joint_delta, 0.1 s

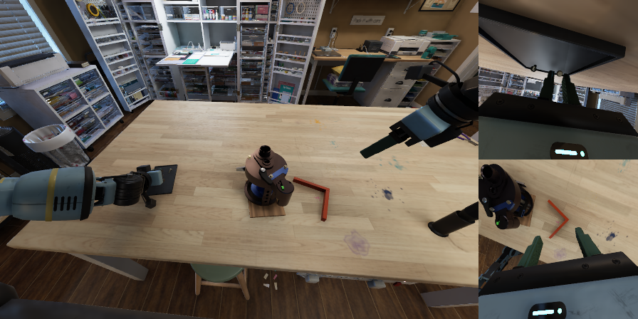R joints 117 63 -65 110 92 -90 13, 522 -297 272, 31 22 -93, 57 -82 0, 64. L joints 117 58 -124 106 7 -52 -71, 610 377 21, 80 17 -57, -21 98 -1, 16. Torso joints 372. Base. Head 4 45. Camera 208 6 517, 71 5 -70, 8 -100 0

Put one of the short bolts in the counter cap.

E500500
